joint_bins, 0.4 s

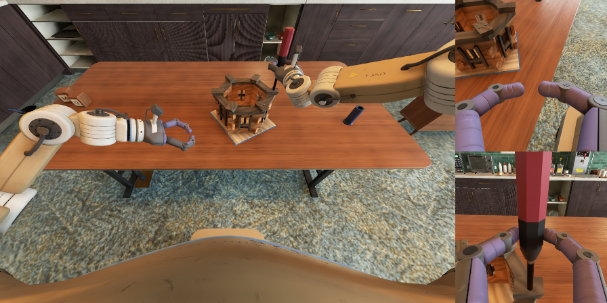R joints 102 19 -134 77 2 -52 -139, 716 -208 304, 99 1 -11, 0 -100 -2, 23, tips 0 -20 145, 0 19 146. L joints 37 44 -29 117 -61 -8 156, 422 113 217, 36 -79 -50, -91 -41 0, 15, tips 0 16 130, 0 -15 130. Torso joints 494. Base. Head 0 55. Camera 94 1 592, 57 0 -82, 0 -100 0

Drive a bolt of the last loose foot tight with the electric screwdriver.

129 126 123 127 128 128 134 16 128 128 128 128 128 128 128 128 128 128 128 128 128 30 128 128 128 128 128 128 128 128 128 128 128 128
